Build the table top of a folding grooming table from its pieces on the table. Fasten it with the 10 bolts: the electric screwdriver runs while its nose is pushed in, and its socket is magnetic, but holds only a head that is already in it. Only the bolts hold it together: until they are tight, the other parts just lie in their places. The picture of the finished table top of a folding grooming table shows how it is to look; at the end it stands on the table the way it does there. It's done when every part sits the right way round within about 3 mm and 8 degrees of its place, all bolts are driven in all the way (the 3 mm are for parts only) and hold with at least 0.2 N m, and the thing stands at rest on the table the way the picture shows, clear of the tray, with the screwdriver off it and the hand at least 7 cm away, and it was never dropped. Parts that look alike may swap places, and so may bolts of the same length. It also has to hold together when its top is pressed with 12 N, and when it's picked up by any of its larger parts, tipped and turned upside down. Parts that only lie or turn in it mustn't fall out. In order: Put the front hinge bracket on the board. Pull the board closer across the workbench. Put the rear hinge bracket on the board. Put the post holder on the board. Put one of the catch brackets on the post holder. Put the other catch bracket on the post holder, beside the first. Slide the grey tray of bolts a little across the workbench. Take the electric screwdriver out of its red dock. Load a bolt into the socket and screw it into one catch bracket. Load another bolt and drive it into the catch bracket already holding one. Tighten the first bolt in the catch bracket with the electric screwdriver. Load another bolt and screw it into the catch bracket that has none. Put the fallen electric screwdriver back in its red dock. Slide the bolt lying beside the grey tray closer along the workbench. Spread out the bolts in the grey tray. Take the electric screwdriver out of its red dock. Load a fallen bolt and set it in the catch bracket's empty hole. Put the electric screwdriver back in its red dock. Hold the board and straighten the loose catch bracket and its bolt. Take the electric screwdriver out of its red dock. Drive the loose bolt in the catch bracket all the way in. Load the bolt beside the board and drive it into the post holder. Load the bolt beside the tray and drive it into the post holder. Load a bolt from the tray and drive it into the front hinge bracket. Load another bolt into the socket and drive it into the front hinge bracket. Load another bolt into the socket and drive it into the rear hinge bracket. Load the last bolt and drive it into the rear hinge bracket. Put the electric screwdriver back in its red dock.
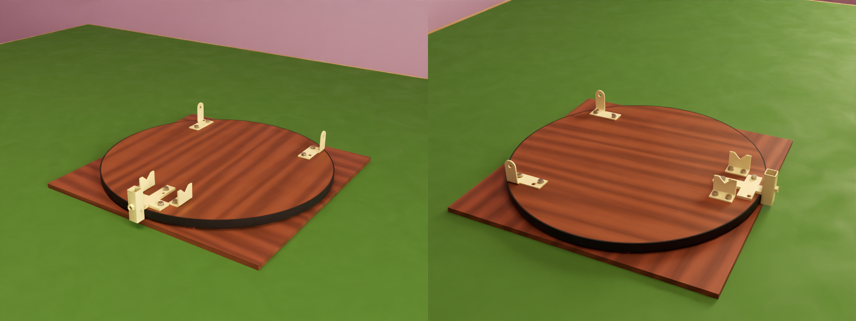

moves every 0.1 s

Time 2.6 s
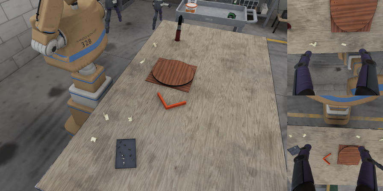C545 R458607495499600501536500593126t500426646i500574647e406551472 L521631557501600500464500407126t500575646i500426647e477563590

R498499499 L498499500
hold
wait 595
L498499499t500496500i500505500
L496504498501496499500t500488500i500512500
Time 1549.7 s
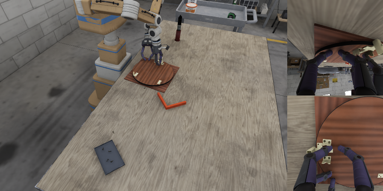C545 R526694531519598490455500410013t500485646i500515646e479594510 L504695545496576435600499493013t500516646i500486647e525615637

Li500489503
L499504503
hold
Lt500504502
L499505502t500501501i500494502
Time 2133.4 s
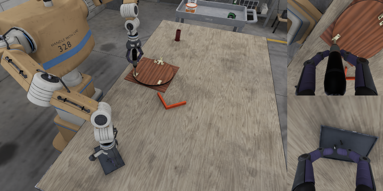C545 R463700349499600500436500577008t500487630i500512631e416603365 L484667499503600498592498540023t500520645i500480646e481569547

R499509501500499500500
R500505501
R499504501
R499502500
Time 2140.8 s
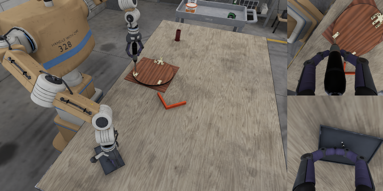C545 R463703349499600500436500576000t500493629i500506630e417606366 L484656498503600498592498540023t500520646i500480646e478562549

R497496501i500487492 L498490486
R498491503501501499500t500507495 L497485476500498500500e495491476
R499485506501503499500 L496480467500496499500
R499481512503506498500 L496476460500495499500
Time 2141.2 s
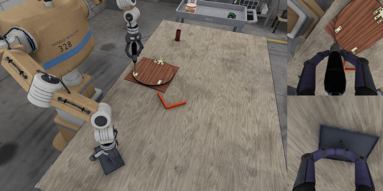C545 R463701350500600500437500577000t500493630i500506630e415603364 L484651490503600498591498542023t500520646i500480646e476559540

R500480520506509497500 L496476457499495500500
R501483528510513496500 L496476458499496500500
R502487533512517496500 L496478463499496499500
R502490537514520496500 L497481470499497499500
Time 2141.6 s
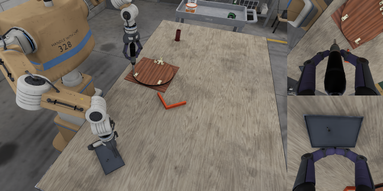C545 R465693361507599512453492588000t500493630i500506630e409600358 L483641469503600498587498549023t500520646i500480646e471556524

R503492540516520497500 L498485479499498500500
R504492539516520498500 L499491490499498500500
R505492537517520498500 L500496498
R504493536518520499500 L500498501
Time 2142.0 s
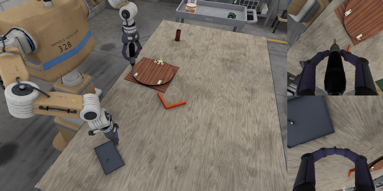C545 R466691376516594529477475594000t500493630i500506630e402604353 L483637463503600498586498552023t500520646i500480646e468555519

R502494534519520501500
R503494534519520502500
R504494534519520502500
R505495534520519503500
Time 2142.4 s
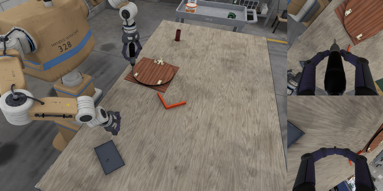C545 R468688391526585547506450587000t500493630i500506630e397611351 L483637463504600497586498552023t500520646i500480646e468555519

R504495533520519504500
R503495531520518505500
R503495530521518505500
R503495530521518506500
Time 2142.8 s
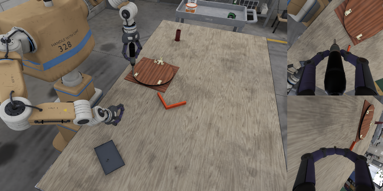C545 R471686406537568563536427558000t500493630i500506630e392620351 L483637463504600497586498552023t500520646i500480646e468555519

R503495530521517507500
R503496530522516507500e493520505
R502496531523516508500
R501495530523516509500
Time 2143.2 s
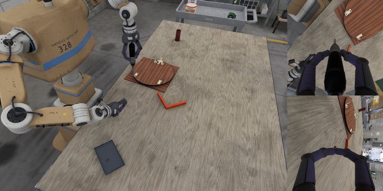C545 R472684419546551572556420521000t500493630i500506630e388629354 L483637463503600497586498552023t500520646i500480646e468555519

R502495529523516509500
R502496530523515509500
R503496531524514509500
R503495530524514510500
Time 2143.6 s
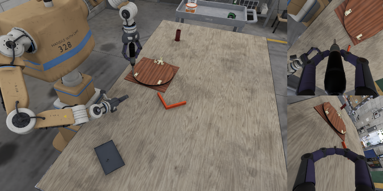C545 R473683430555536575567428485000t500493629i500506630e384640359 L483637463504600497586498552023t500520646i500480646e468555519

R503495529525514511500i500487491
R503495529525513510500
R503496531525513510500
R503496530525512510500t500507496
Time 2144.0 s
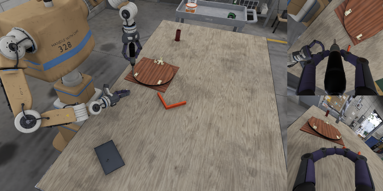C545 R475681443566517573571453448000t500493629i500506630e379652369 L483637463504600497586498552023t500520646i500480646e468555518

R503496529525511510500
R505496529523510509500
R507496528520509508500
R510496525515506506500e506511528
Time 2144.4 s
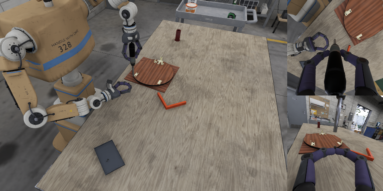C545 R478679456576502565565490424000t500493630i500506630e377662384 L483637463504600497586498552023t500520646i500480646e468555518

R512497522510503503500
R512497516505502501500
R509498509
R505498505
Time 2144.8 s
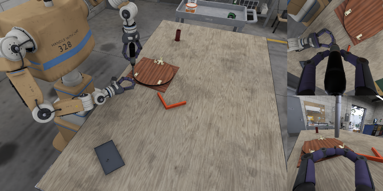C545 R483678463578498562562500422000t500493630i500506630e381664392 L483637463504600497586498552023t500520646i500480646e468555518

hold
hold
R499499500
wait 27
Rt500506496
hold
hold
Ri500487490
hold
hold
hold
hold
hold
hold
hold
hold
hold
hold
hold
hold
hold
hold
hold
hold
hold
hold
hold
hold
hold
hold
hold
hold
Ri500486490
hold
hold
R499496500
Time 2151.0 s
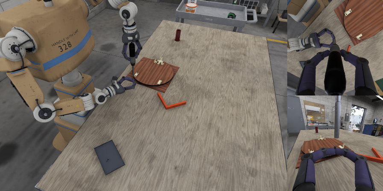C545 R484678464578498562562500422000t500493630i500506630e381664392 L483637463504600497586498552023t500520646i500480646e468555518

R500492500
R500489499
R499488499500501500500
R499490500
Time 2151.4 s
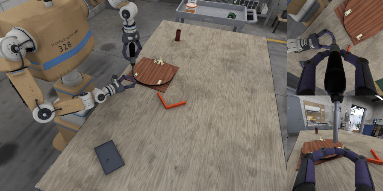C545 R484674463579498562562500421000t500493630i500506630e381663391 L483637463504600497586498552023t500520646i500480646e468555518

R499493500
R499494500
R500495500
R500497501500504500500
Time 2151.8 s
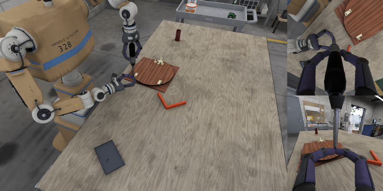C545 R484673463579499561561500421000t500493630i500506630e381663390 L483637463504600497586498552023t500520646i500480646e468555518

R499497502500510500500
R498498502500505500500
R498499501500494500500
R500500499500487500500
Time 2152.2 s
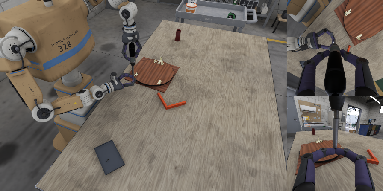C545 R484672463582499557557500418000t500493630i500506630e380664392 L483637463504600497586498552023t500520646i500480646e468555518

R500500499500485500500
R499499500500494500500
R499498501500506500500
R499498502499508500500
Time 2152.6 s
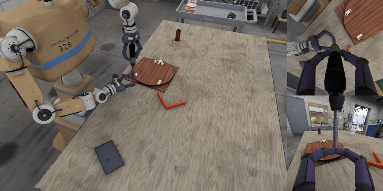C545 R484672463575498566566500425000t500493630i500506630e382663389 L483637463503600497586499552023t500520646i500480646e468555518

R498499501499504500500
hold
hold
hold
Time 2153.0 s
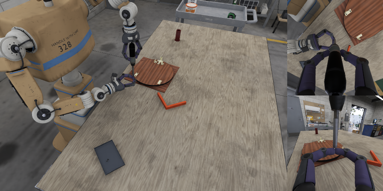C545 R484672463579499562562500421000t500493630i500506630e381663390 L483637463503600497586499552023t500520646i500480646e468555518

R499499501
hold
hold
Rt500506497
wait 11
Ri500488491
Rt500503499i500494496
R499498501t500499500i500501500
Rt500497500i500503500
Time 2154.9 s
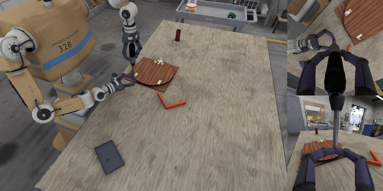C545 R484672463579499562562500421000t500493630i500506631e381663390 L483637463503600497586498552023t500520646i500480646e468555518

Rt500495500i500505500
Rt500492500i500510500
Ri500508500
hold
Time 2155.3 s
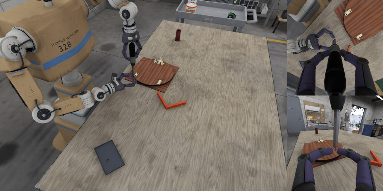C545 R484672463579499562562500421011t500486630i500514630e381663390 L483637463504600497586498552023t500520646i500480646e468555518

hold
hold
hold
hold
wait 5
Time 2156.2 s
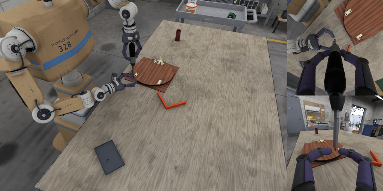C545 R484672463579499562562500421015t500484630i500516631e381663390 L483637463504600497586498552023t500520646i500480646e468555518

hold
hold
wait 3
Li500535481
hold
